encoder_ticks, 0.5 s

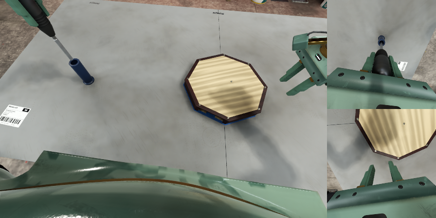R joints 125 66 -116 115 126 -98 156, 456 -330 160, -1 0 -100, 99 17 0, 40. L joints 131 65 -106 96 -120 123 -111, 495 390 277, 0 0 -100, -99 15 0, 36. Torso joints 243. Base. Camera 168 8 495, 43 6 -90, 14 -99 0
3471,2803,723,3355,3486,932,3827,40,3538,2783,847,3143,688,3453,790,36,243,0,0,2048

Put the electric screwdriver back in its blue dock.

3471,2803,723,3355,3486,932,3827,40,3427,2815,862,3190,697,3325,874,14,243,0,0,2048
